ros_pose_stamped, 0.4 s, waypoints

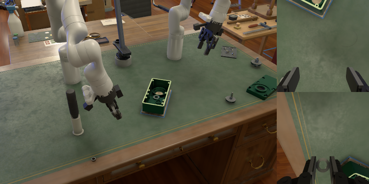R 578 -248 146, -5 31 -95, -99 7 7, 21. L 392 282 228, -1 -28 -96, -98 20 -5, 71. Camera 1319 -482 829, -73 32 -60, 40 91 0
right_pose: {position: {x: 0.5783, y: -0.2482, z: 0.1455}, orientation: {x: -0.668, y: 0.726, z: 0.133, w: 0.090}}
right_gripper: {position: 0.0211}
left_pose: {position: {x: 0.3922, y: 0.2818, z: 0.2278}, orientation: {x: 0.625, y: -0.768, z: 0.107, w: 0.093}}
left_gripper: {position: 0.0713}

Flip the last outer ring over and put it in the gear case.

right_pose: {position: {x: 0.5482, y: -0.1583, z: 0.1652}, orientation: {x: -0.654, y: 0.696, z: 0.226, w: 0.190}}
right_gripper: {position: 0.0000}
left_pose: {position: {x: 0.3997, y: 0.2550, z: 0.2311}, orientation: {x: 0.762, y: -0.590, z: 0.160, w: 0.215}}
left_gripper: {position: 0.0620}
